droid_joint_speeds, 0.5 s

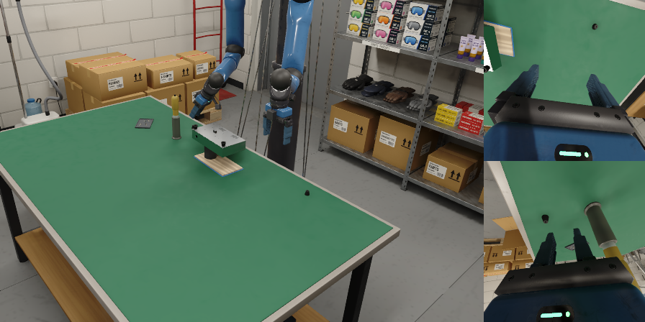R joints -33 -15 100 -31 -89 104, 350 -177 106, 23 -45 -86, 93 36 7, 36. L joints 34 15 99 0 -114 -34, 439 463 252, 0 0 -100, 0 100 0, 94. Torso joints 815. Base. Camera 1559 1483 965, -60 -64 -48, -75 67 3

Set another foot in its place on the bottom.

[-0.01, 0.04, -0.45, -0.15, 0.04, 0.36, 0.62, 0.00, 0.00, 0.00, 0.00, 0.00, 0.00, 0.00, 0.000, 0.000, 0.000, 0.000]
